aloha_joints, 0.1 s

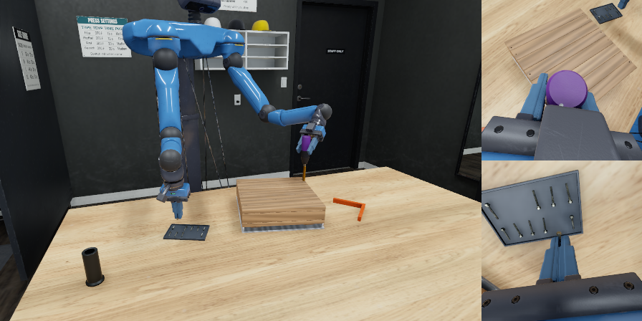R joints 33 21 74 3 -105 -162, 462 -450 818, -11 13 -98, -77 -64 0, 2. L joints 2 38 65 51 -96 -78, 664 59 999, 8 -77 -64, -100 -9 -1, 41. Torso joints 704. Base. Camera 1286 -963 1317, -67 68 -30, 72 70 -1
[0.027, 0.661, 1.139, 0.883, -1.669, -1.364, 0.43, 0.576, 0.372, 1.297, 0.053, -1.832, -2.831, 0.02, 0.704, 0.000, 0.000, 0.000]

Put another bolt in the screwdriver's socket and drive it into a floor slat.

[0.026, 0.660, 1.132, 0.880, -1.663, -1.370, 0.33, 0.575, 0.373, 1.294, 0.053, -1.831, -2.830, 0.03, 0.704, 0.000, 0.000, 0.000]
